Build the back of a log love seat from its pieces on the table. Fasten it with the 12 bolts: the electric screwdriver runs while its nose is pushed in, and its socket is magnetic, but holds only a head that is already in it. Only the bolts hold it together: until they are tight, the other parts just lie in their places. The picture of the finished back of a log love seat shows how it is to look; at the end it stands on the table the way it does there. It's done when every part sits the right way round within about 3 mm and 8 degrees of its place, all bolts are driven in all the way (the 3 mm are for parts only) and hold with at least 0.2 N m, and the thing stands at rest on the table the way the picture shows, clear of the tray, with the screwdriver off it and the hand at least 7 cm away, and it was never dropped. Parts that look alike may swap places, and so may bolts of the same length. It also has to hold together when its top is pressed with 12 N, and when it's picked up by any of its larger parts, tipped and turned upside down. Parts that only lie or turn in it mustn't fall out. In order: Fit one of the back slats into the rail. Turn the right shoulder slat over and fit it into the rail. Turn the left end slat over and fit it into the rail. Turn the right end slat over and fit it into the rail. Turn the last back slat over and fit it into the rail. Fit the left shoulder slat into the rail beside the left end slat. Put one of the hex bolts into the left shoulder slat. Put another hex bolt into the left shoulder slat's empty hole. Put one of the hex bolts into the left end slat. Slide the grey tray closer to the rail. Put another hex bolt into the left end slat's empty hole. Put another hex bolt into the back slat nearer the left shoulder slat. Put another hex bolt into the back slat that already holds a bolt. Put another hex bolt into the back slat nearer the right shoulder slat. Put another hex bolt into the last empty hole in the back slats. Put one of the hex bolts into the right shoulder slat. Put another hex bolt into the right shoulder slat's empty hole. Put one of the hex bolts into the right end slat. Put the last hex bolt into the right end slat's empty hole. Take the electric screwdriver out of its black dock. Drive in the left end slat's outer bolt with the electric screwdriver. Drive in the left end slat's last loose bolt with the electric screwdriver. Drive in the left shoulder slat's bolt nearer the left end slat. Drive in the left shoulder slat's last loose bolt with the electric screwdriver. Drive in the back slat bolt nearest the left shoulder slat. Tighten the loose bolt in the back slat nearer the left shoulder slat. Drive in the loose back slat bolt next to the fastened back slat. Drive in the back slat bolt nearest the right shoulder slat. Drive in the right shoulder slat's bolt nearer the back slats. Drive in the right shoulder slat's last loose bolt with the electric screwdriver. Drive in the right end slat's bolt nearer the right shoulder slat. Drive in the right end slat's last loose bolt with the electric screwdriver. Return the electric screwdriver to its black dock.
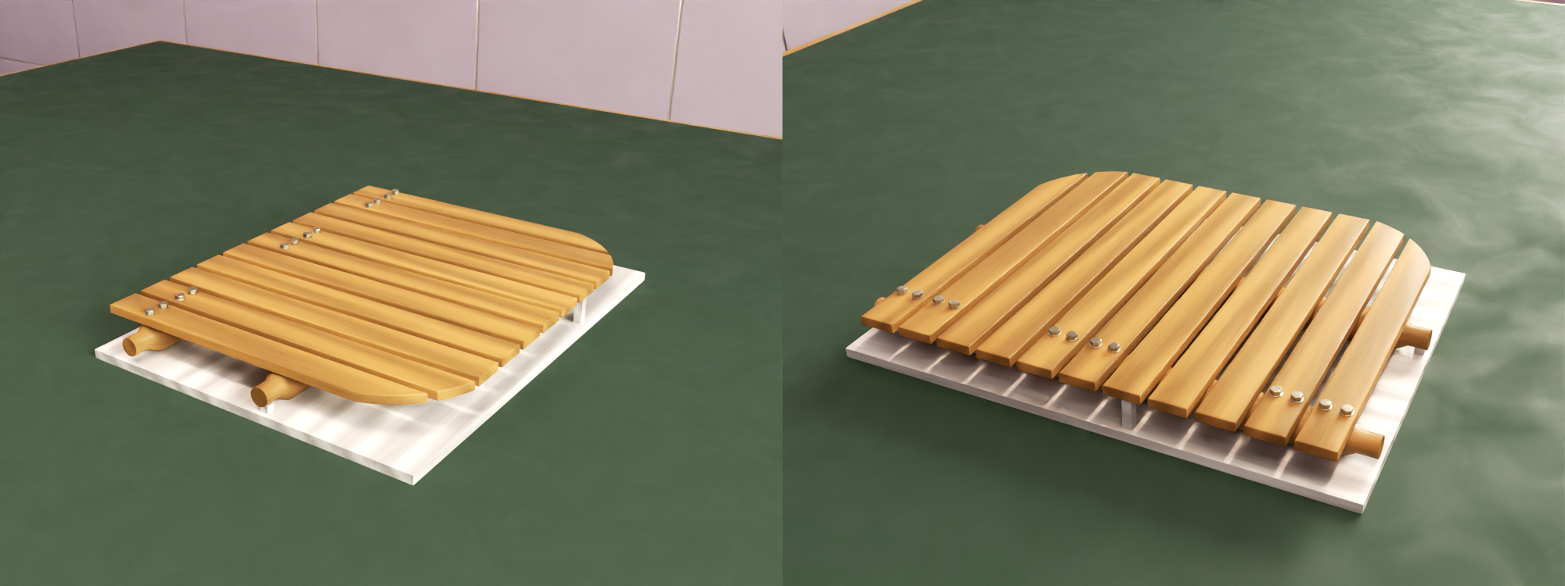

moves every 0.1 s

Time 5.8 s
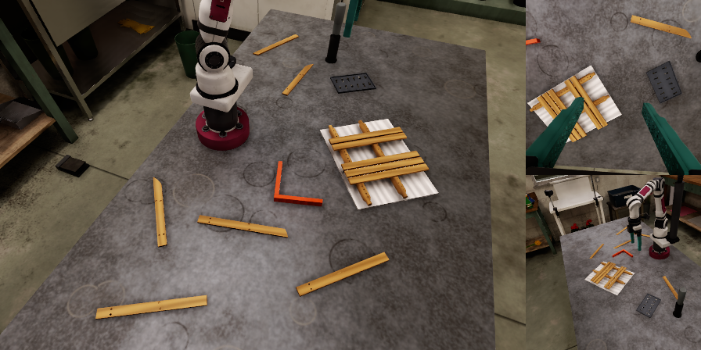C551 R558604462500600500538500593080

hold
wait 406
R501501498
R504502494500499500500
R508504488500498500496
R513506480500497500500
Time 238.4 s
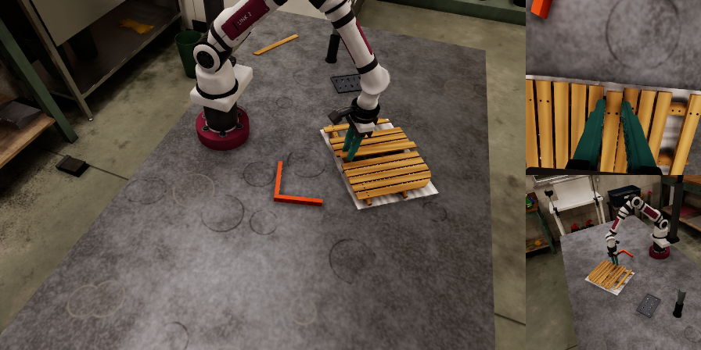C551 R561669407496600499477500597021

R500503500
R501506499
R501507499
R500506500
R500505500
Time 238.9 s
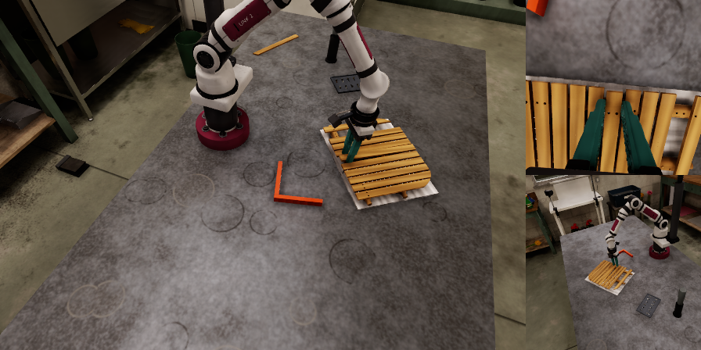C551 R561672407496600499477500597021

R500504500
R500502500
hold
hold
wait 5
R500500500500500500506
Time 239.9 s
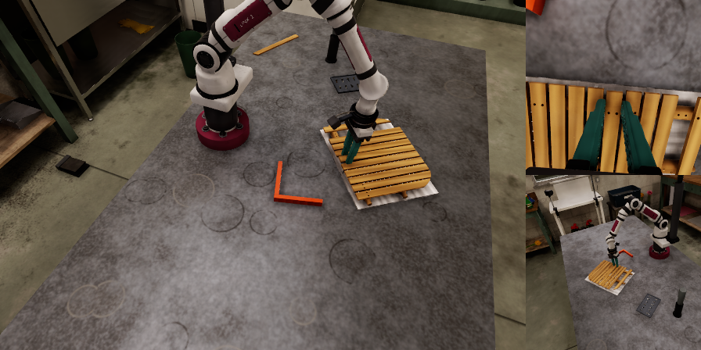C551 R561673407496600499477500597021

hold
hold
hold
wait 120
R500497500
R500494500
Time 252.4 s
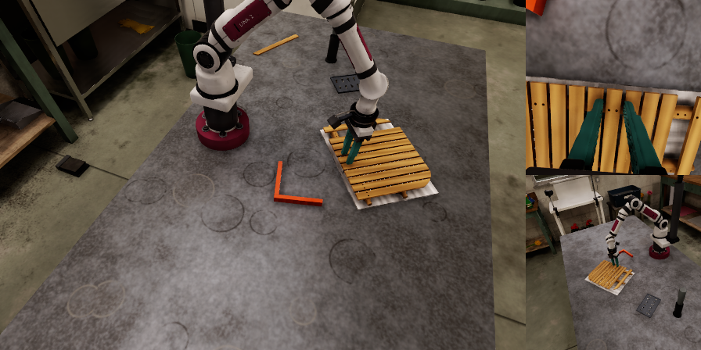C551 R561672407496600499477500597027

R500490502
R500487505
R499486514500499500500
R497487523500498500505
R496490532500497500500
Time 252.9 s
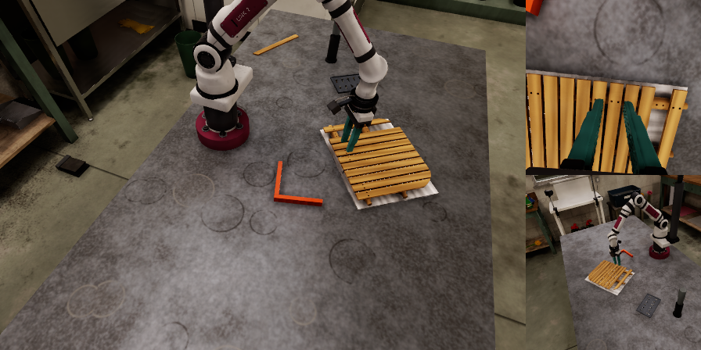C551 R560666414496600499475500597029

R494494540500496500503
R491498547500495500500
R489500551500495500500
R488500551501495500500
R486499551501495500503
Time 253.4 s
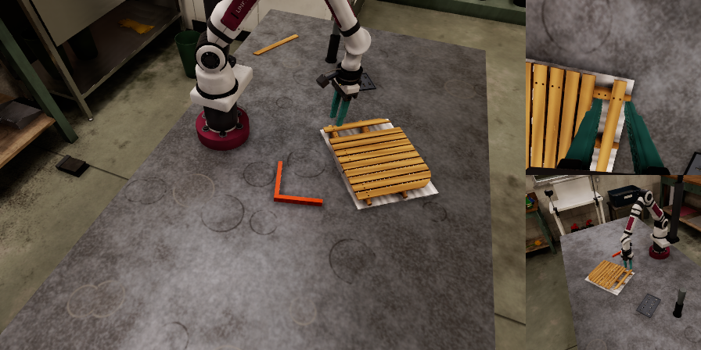C551 R555665440497600497467502594030

R485500551501495500500
R485501551501495500503
R484501551502495500500
R484501551502494500500
R485501550502494500500
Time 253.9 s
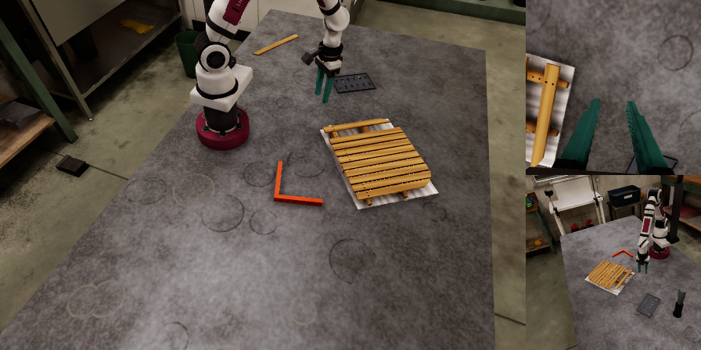C551 R547665468499600496457503590036

R485501550502495500503
R484501550502495500500
R485501550502495500500
R486501551502496500500
R486501552502496500500
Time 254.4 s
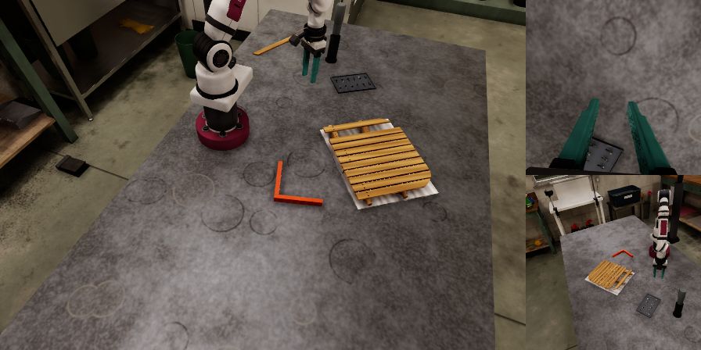C551 R539665495500600496450503586039

R487502552502496500500
R489502552502496500504
R488502551502496501500
R487502551502497501500
R487502551502497500497
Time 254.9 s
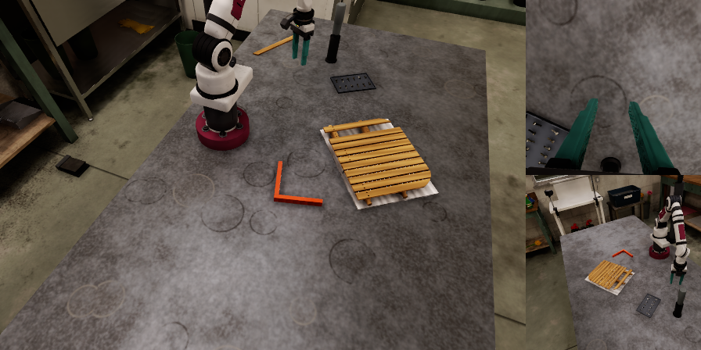C551 R533666519500600497444503583043

R487501551502497500500
R486501551502497501500
R484501551502498501500
R483501551502498500500
R482501552502497500500
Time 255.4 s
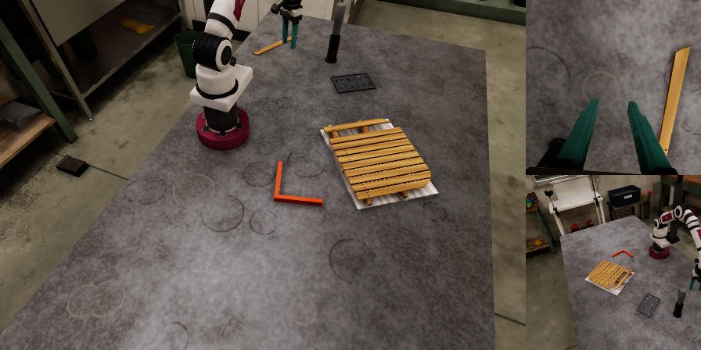C551 R524666549500600498440502580040

R481501550
R481501548502498500500
R484501541
R487500533502499500500
R490501524502499501500
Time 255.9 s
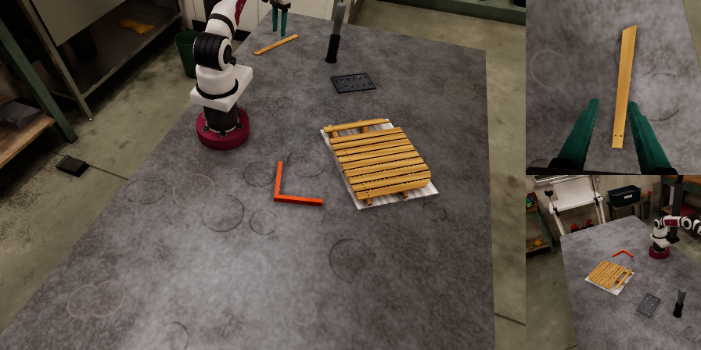C551 R515666571500600498438501578040

R493502516
hold
R499500503
hold
hold
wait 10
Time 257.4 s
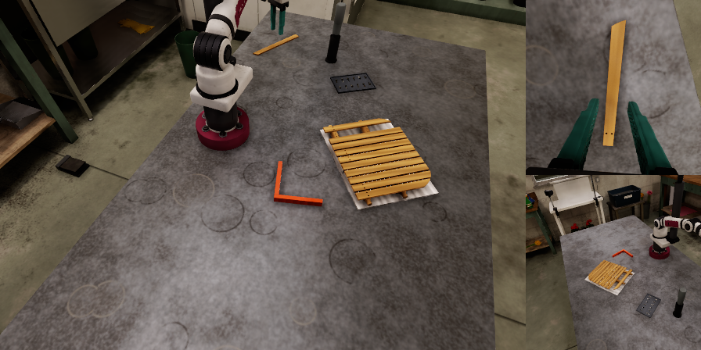C551 R514667574499600500438500578040

R501502500
R501506500
R500511499
R500516499
R500520500500499500497
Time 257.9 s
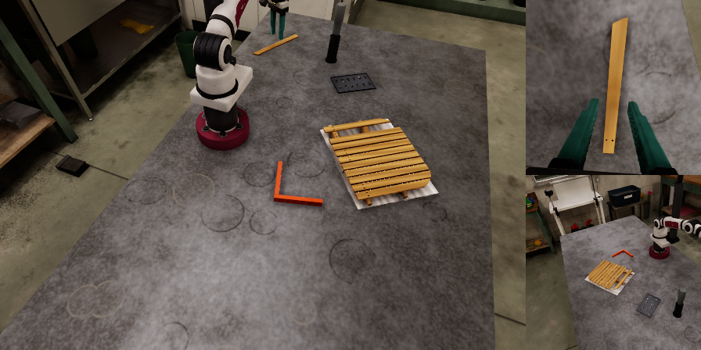C551 R514672573499600500437500578040

R500523501500499500507
R501521501501500499506
R501516500501500499506
R500511500
R500507501
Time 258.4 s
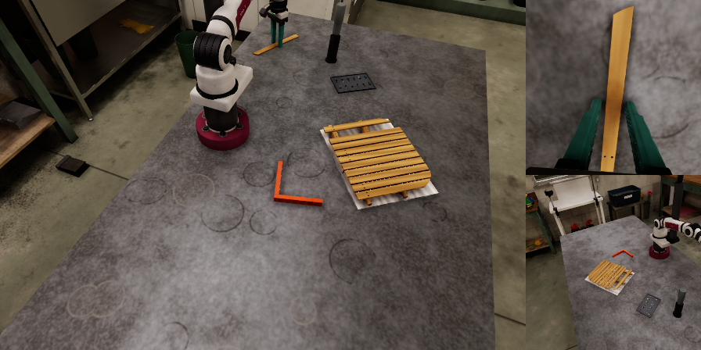C551 R514681574500600500437500578033

hold
R500501500
hold
R500501500500500500496
hold
R500501500500500501496
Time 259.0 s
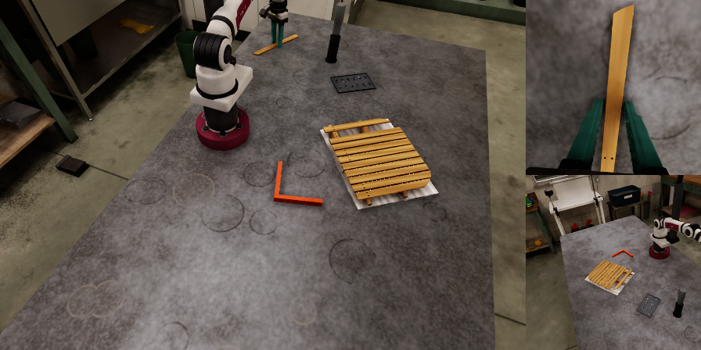C551 R514682574500600500437500578028

R500501500500500501496
hold
R500501501500500500496
hold
R500501501501500500496
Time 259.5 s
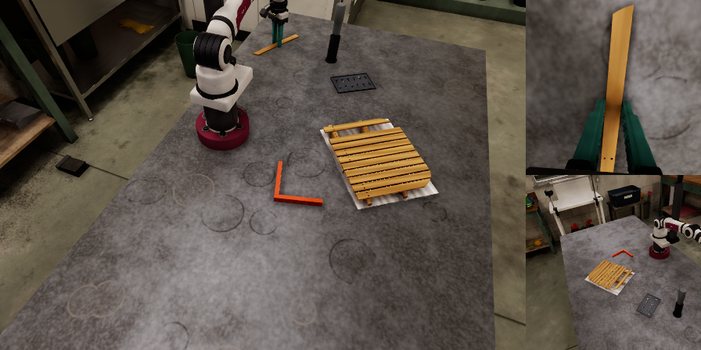C551 R514682574500600499437500578021

hold
R500501500
hold
hold
hold
hold
R500501500500500500506
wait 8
R500500500
R500497500
